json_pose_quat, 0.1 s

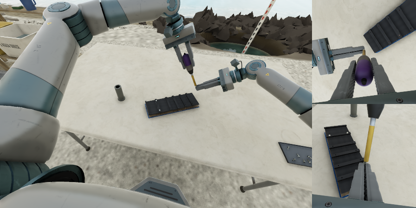R 684 -92 869, -1 81 -58, 100 1 0, 2. L 685 -10 1003, 1 -47 -88, -1 88 -47, 33. Base. Head 14 50. Camera 132 18 1336, 62 16 -77, 24 -97 0
{"right": {"position": [0.684, -0.092, 0.869], "rotation": [0.327, -0.625, -0.632, -0.321], "gripper": 0.002}, "left": {"position": [0.685, -0.010, 1.003], "rotation": [0.003, -0.006, 0.970, -0.241], "gripper": 0.033}, "base": [0.000, 0.000, 0.000], "head": [0.245, 0.873]}

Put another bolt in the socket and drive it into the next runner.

{"right": {"position": [0.686, -0.090, 0.870], "rotation": [0.327, -0.625, -0.631, -0.322], "gripper": 0.003}, "left": {"rotation": [0.003, -0.006, 0.970, -0.242], "gripper": 0.000}, "head": [0.242, 0.874]}
